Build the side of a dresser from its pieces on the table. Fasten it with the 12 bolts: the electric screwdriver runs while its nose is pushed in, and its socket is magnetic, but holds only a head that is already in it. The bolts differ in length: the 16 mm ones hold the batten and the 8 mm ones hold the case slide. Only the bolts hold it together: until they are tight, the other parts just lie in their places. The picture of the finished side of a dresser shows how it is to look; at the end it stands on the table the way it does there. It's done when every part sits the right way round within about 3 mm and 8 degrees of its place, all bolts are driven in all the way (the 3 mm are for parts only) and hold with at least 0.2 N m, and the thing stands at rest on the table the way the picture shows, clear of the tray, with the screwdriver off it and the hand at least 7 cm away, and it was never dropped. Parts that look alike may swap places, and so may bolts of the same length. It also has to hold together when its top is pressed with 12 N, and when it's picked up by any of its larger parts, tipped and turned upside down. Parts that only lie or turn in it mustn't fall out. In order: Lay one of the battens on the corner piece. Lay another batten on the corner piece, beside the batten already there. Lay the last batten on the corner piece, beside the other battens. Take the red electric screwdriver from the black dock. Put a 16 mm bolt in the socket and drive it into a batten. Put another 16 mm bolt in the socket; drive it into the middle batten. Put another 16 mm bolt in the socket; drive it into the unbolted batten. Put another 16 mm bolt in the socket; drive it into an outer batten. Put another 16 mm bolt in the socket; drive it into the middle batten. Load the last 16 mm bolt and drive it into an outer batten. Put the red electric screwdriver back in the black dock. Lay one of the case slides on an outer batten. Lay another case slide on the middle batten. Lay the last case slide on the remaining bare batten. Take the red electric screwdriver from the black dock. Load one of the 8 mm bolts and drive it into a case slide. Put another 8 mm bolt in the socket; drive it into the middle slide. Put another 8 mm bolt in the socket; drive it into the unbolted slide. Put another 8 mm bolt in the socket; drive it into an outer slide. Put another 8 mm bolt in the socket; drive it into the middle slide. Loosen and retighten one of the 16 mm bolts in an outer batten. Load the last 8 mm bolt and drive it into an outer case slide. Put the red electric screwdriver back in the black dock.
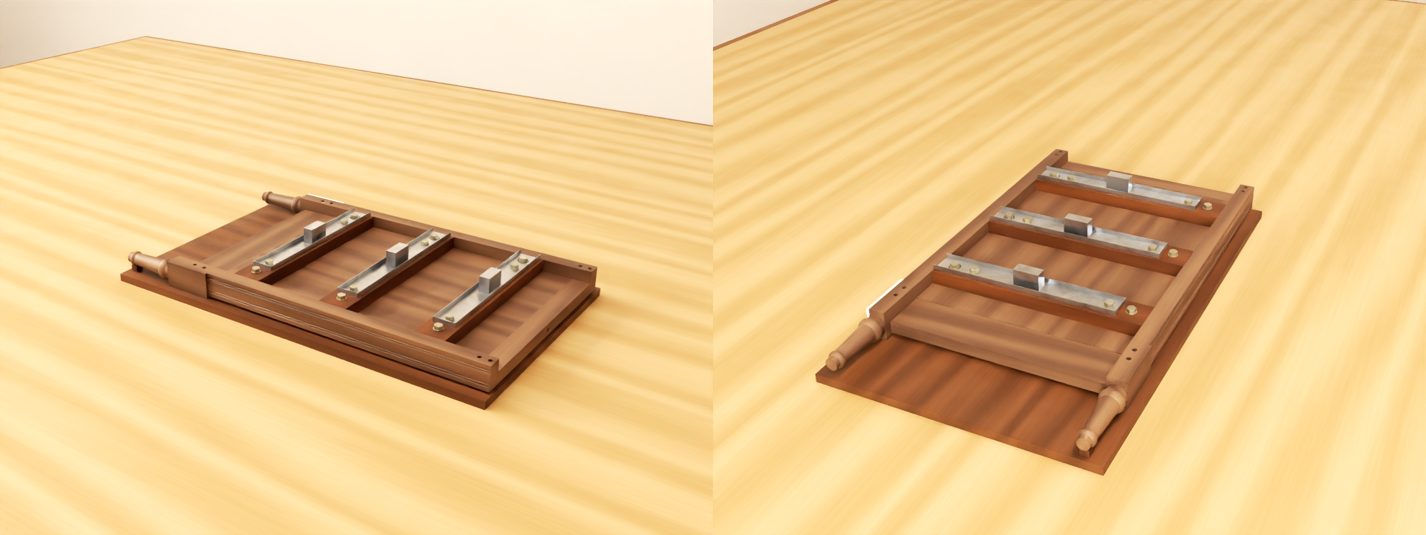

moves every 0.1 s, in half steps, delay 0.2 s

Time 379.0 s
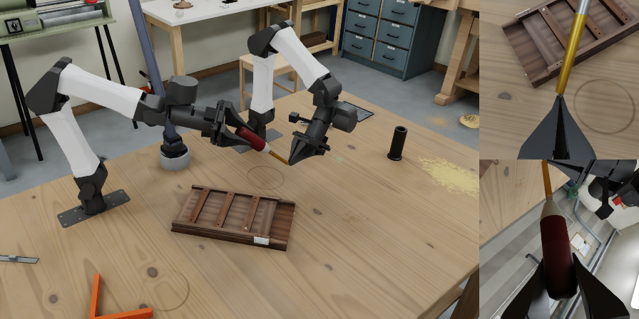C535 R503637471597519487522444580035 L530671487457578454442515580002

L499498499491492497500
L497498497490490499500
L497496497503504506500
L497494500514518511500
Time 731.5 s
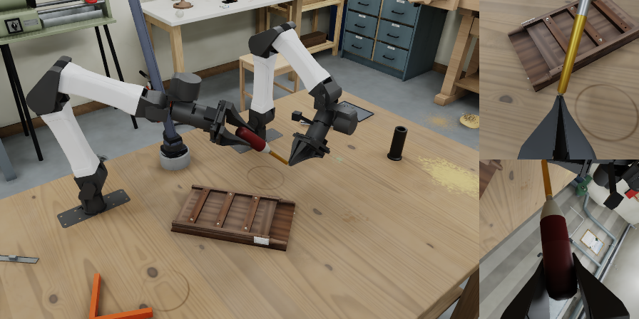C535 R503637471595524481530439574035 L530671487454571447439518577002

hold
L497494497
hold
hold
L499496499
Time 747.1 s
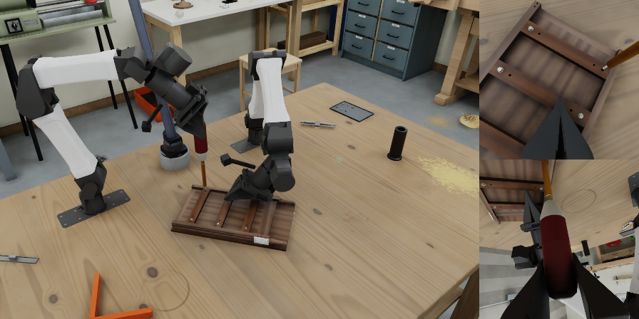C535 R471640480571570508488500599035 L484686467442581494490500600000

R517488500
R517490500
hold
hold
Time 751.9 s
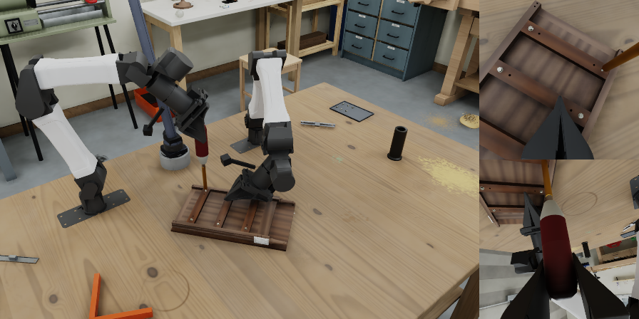C535 R472643480571570508489500599035 L484686467442581494490500600000

R514488500500500492500
R513490498
R511492500500500494500
R511494500
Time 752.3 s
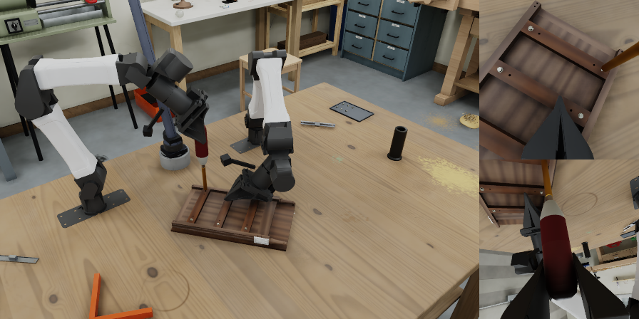C535 R471644480571570508489500599035 L484686467442581494490500600000

R508496500499500496500
hold
hold
R508496497
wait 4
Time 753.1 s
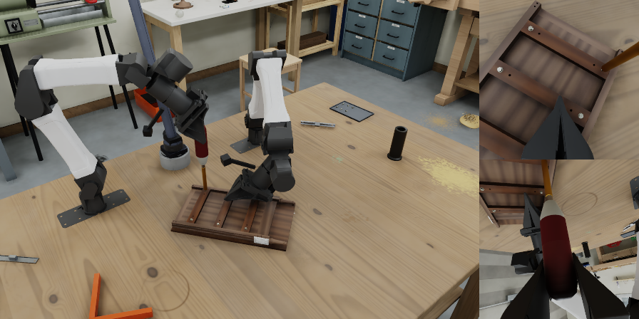C535 R471644480571570508489500599035 L484686467442581494490500600000

hold
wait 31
R507498498500500497500 L501504501
R507500498499500499500 L503508503503498500500
R503504500497500500500 L501512504
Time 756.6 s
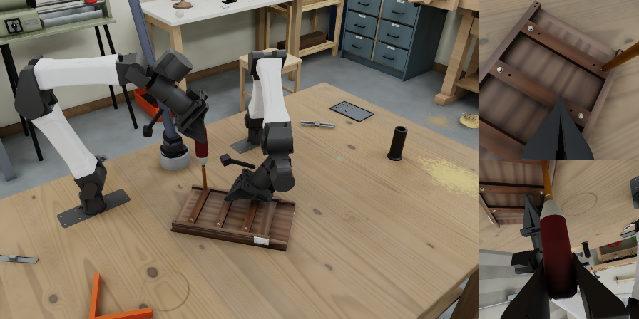C535 R471644480571570508489500599035 L484686467442581494490500600000

R499510499499500501500 L501514504503500497500
R494514497499502504500 L504516504
R490516499499500507500 L507518504503500494500
R487520496497500509500 L507520504
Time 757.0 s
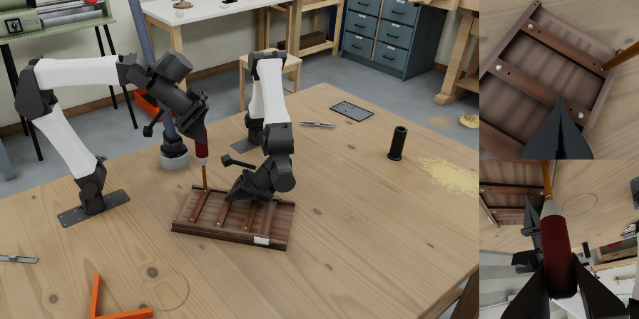C535 R471644480571570508489500599035 L485687467441581494490500599000

R482524496497500511500 L507520504503500491500
R479526496497500514500
R479526496
R479526496
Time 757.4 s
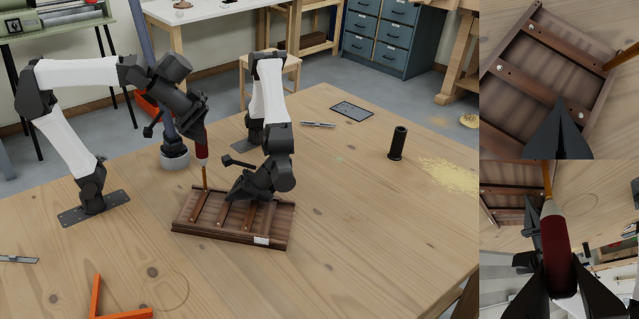C535 R471645480571570508489500599035 L485686467441581494489500599000

hold
R479526496
hold
R479526496496500516500
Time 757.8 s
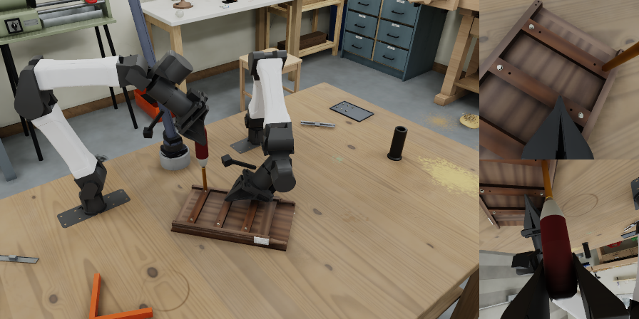C535 R471645480571570508489500599035 L485686467441581494489500599000

hold
hold
hold
R476524496
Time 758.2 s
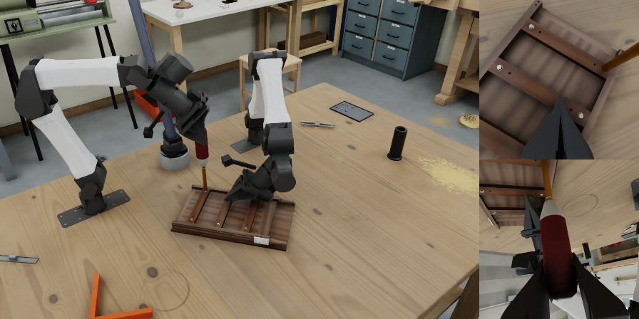C535 R472645480571570508489500599035 L485686467441581494489500599000

hold
hold
R476526496
hold
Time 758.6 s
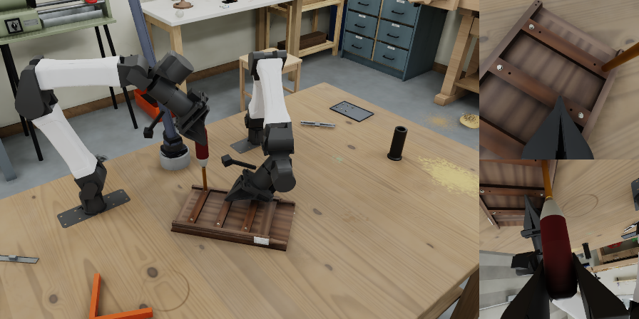C535 R472645480571570508489500599035 L485686467441581494489500599000

hold
R476526493
hold
R474526495
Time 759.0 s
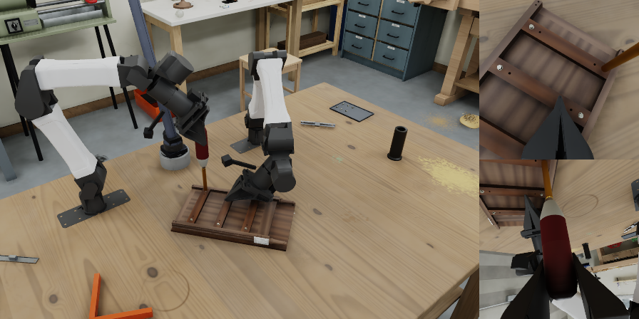C535 R472645481571570508489500599035 L485686467441581494489500599000

hold
hold
R475526498
R475528498
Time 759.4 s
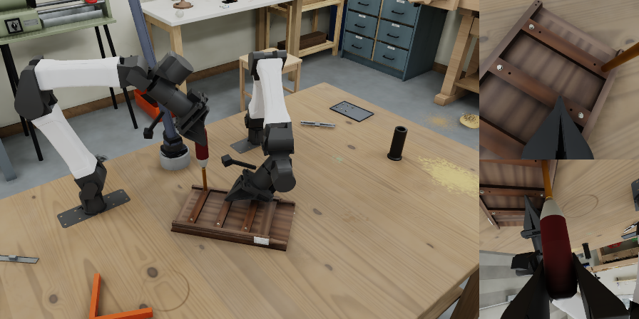C535 R472646480571570508489500599035 L485686467441581494489500599000

hold
R476528493
hold
R476528496
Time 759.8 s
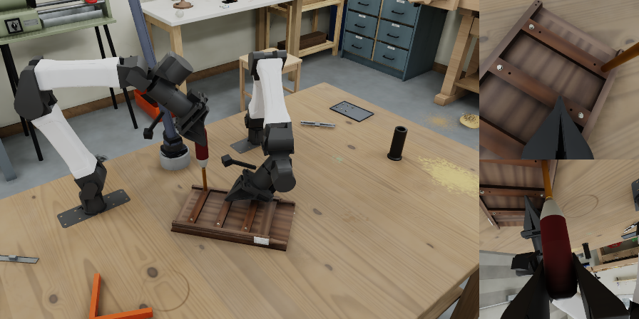C535 R471646481571570508489500599035 L485686467441581494489500599000

hold
R476528496
hold
R474528495
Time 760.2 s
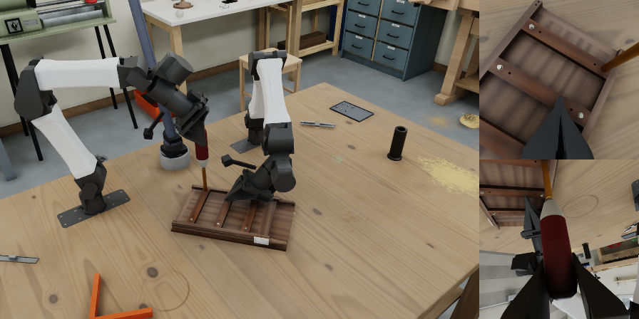C535 R471646481571570508489500599035 L485686467441581494489500599000

hold
hold
R474528495
hold
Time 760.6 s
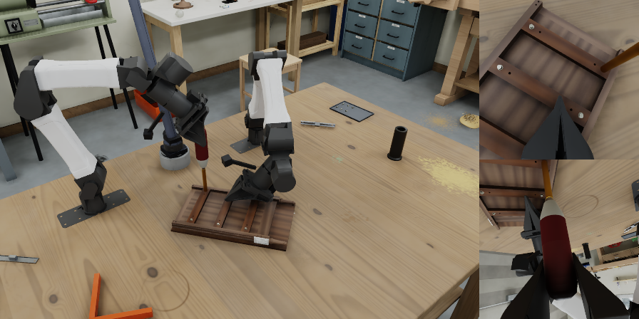C535 R471646480571570508489500599035 L485686467441581494489500599000

R474528495497500517500
hold
hold
hold
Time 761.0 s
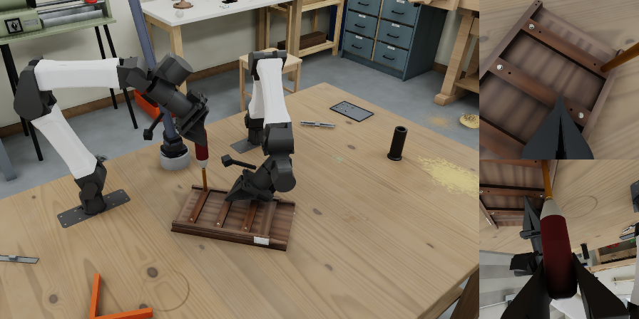C535 R471646481571570509487501599035 L485686467441581494489500599000

hold
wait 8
R477524495499504516500
R482518496500504511500
R490506499500502506500
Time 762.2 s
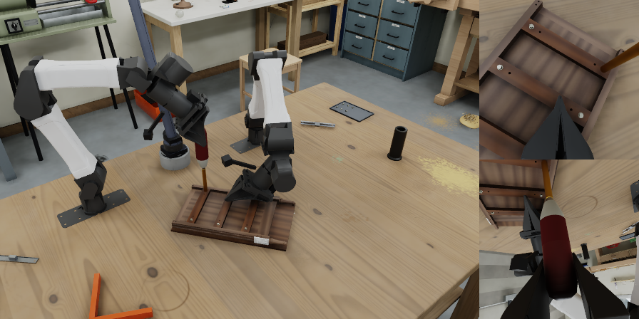C535 R471646481571570509487501599035 L485686467441581494489500599000

R501492501499502499500
R508482500500502494500
R514476500500500492500
R514464500
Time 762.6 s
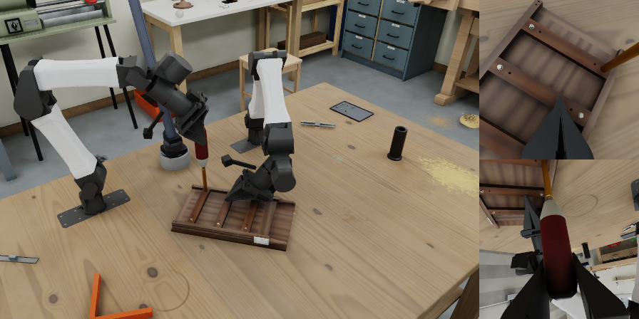C535 R471645481571570508488501599035 L485686467441581494489500599000

R513452498
R513448498
R513454498
R513464498
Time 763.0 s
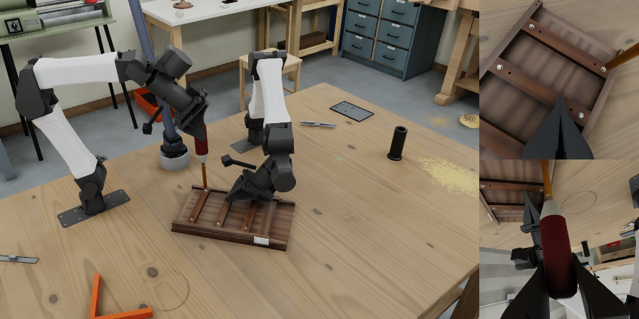C535 R471641481571570508488501599035 L485686467441581494489500599000

hold
hold
hold
hold
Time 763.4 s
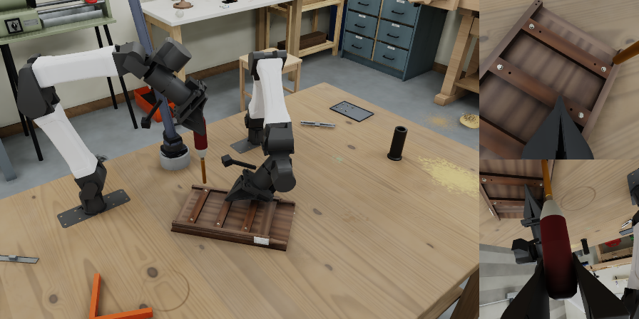C535 R471637480571570508488501599035 L485687467441581494489500599000

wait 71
L506518506
L506514506503502494500
L504508504
L504492504500502497500
R514484500 L506472506496504499500
R516480501500496492500 L511444508484510502500
R518476504498488493500 L520424517472516503500
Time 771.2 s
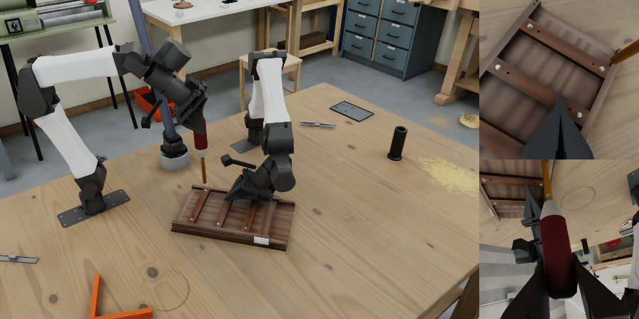C535 R471637480571570508488501599035 L485686468441581495490499599000

R520474505497474492500 L527416535458524503500
R523474502496458490500 L528414552446530504500
R525478502493440485500 L524424562438534501500
R528480502494430477500 L519434566433534497500
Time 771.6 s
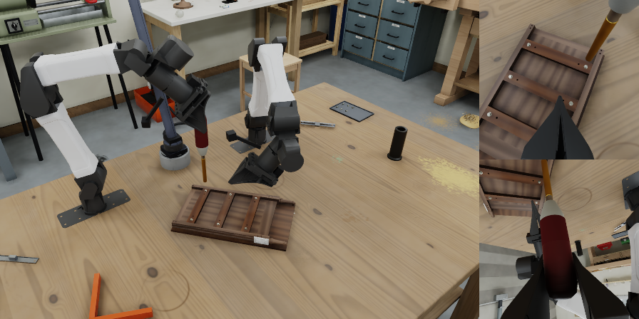C535 R472635481569571514477502597035 L488672472439578485502520598000

R530478501495432473500 L519442569432534493500
R528476500498442470500 L519448572431534488500
R527476498501458473500 L518456570429534484500
R521478498501472479500 L515464568429532481500
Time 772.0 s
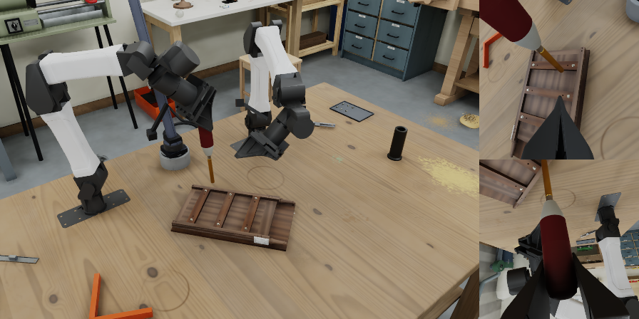C535 R475634480562568539440509580035 L492659485436569467524558578000

L512474559429532476500
L506484548430530471510
R513484504501496490500 L503494528429530467500
L500502508429530464519
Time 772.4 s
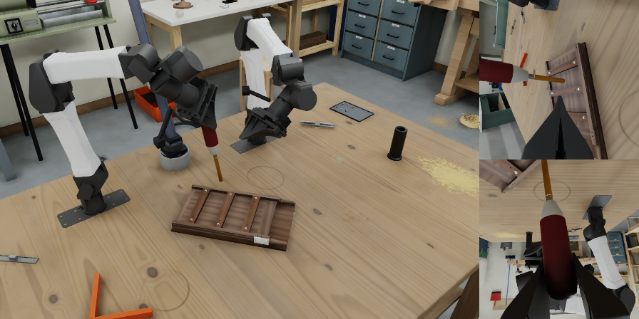C535 R477633480560564549429513569035 L495653497437559450547581536000

L498502490430528463500
L498500479432526464510
L495494473433526466500
L493490473434526464510
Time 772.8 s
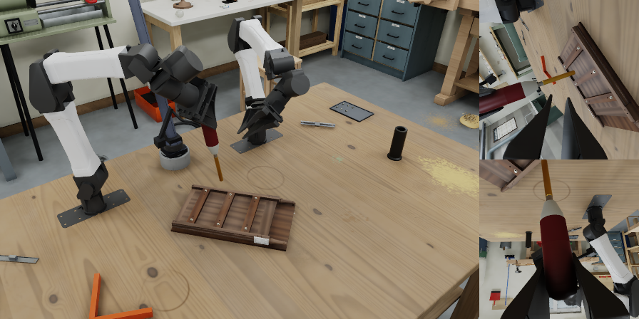C535 R477633480560564549429513569035 L495653498439548437568572489028

L490484476433524463500
L487478479433522466510
L486472480432522467500
L483470480434520467509
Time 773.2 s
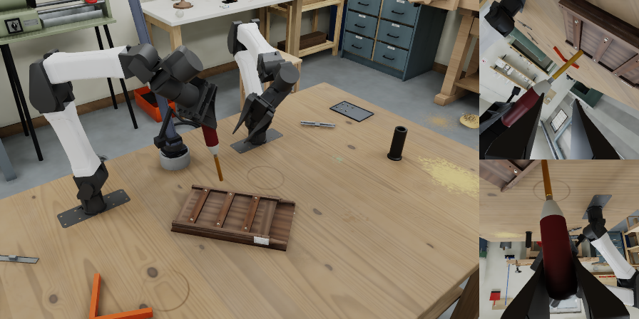C535 R477633480560564549429513569035 L494651493438533429577541451048

L476472479440518470500
L470476476452514475500
L467482474466508484500
L466488472479504490500
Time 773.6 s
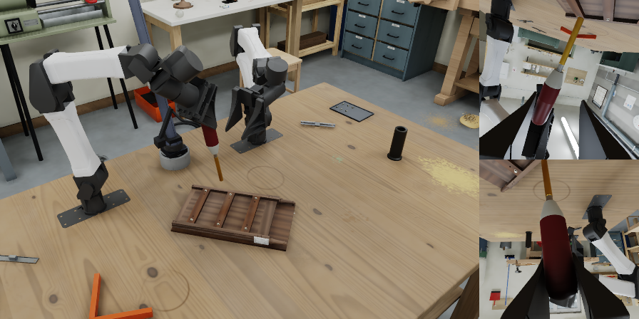C535 R477633480560564549429513569035 L490646489433517427574501432058

L473494476487502496500
L483498483
L491500492
hold
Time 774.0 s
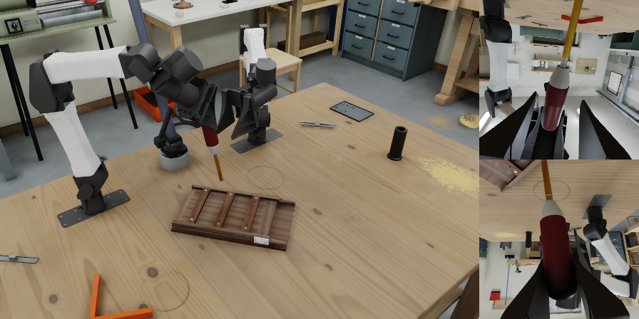C535 R477633480560564549429513569035 L484644485432511428571487431058

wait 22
L500500497
L496500496
L491498492500500500497
L481498482500500500507
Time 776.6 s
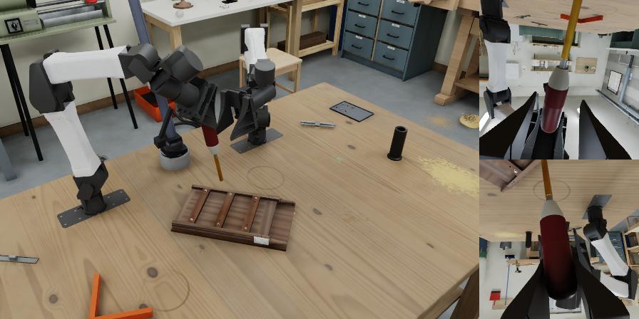C535 R477633480560564549429513569035 L484644484432511428571487431058

L473498471500500500497
L468500467
L468500467
L474500475
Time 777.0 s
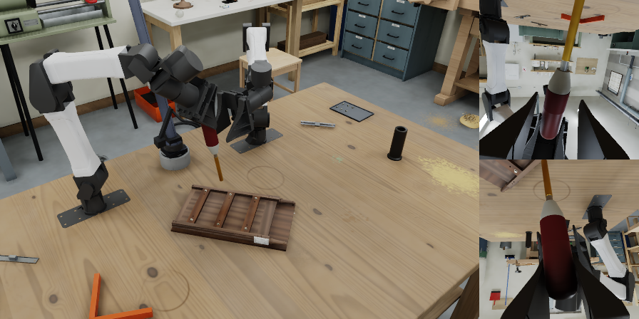C535 R477633480560564549429513569035 L481644481432512428571487431054

L483500483
hold
hold
L500498497497500500460
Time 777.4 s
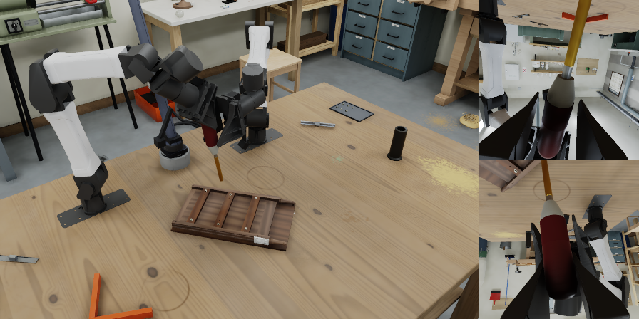C535 R477633480560564549429513569035 L475645476431512428571487430052

L500496497497500500460
L500498500500500500460
L500498500500500500465
hold
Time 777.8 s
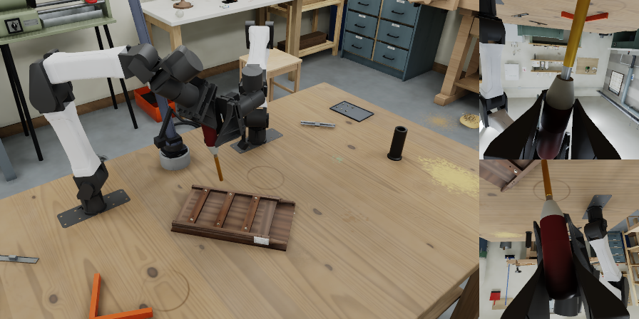C535 R477633480560563549429513569035 L475644476431511428571487431035

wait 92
R510488504
R510490504 L500498497
R510494501500498494500 L500494497497500500500
R508496500500498497514 L499490499496500501500
R506498497500500497510 L499486499
R500502497500500500512 L499482496493500502500
R488504486 L498472493487500502500
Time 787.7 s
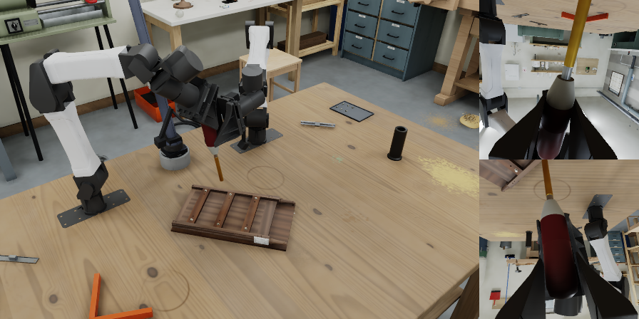C535 R477633480560563549429513569046 L475645476432512428571487431035

R477506475499500501500 L498466493484502502500
R467508462 L500462492484502502500
R460508455 L501460490483500500500
R458508445501504501500 L518460484482494502500
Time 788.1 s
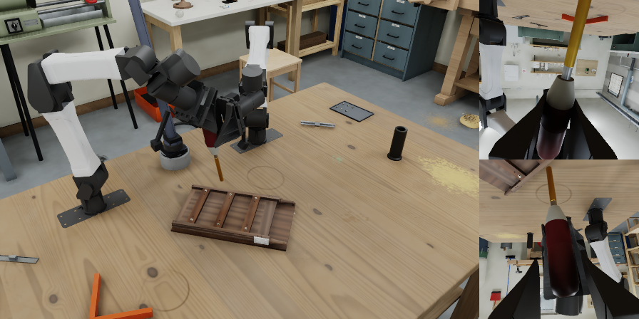C535 R474634476560564548429513569056 L475645476431513428571488430035

R462508436503512503500 L536460480484486502500
R473512421501520504503 L565456474484476502500
R483516411500528508496 L587452470484468502500
R486520403500534511500 L608452471486464500500
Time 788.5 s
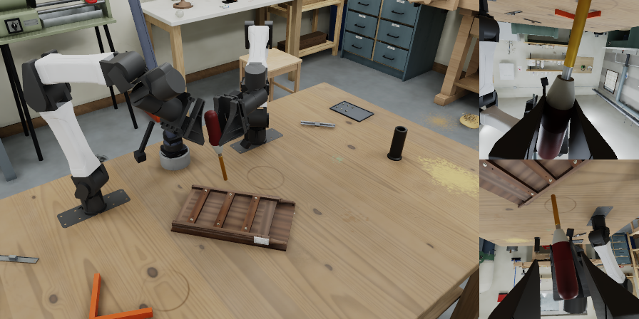C535 R467636464561565545433512573056 L480643474436511424575487435035

R486524397500538511500 L618452476486460500500
R480524391500540511500 L620454483486460500500
R474524391500542514497 L617456488487460499500
R467524393500542514507 L615454500487462499500
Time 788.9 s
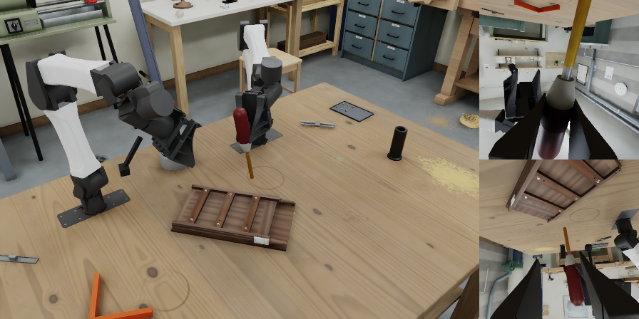C535 R464639446566569531450508586052 L500639470457509410589487456035

R462524393502542513500 L615452508487460499500
R456522399503540511500 L616448515487460499500
R449520400504540513496 L618446519487458496500
R442520405504542513500 L615446531487458496500
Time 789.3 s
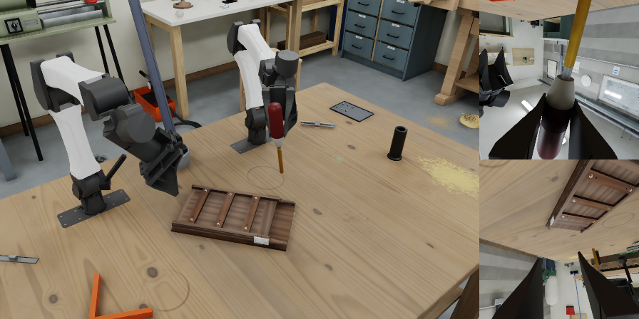C535 R458644425566574513475505597049 L522635471481508402597488481035

R435524406504542513497 L612446539487458496500
R431526411503540511500 L608448546489460495500
R428526416503538511500 L604448548487460493500
R422528422504540513500 L600452544487460493500
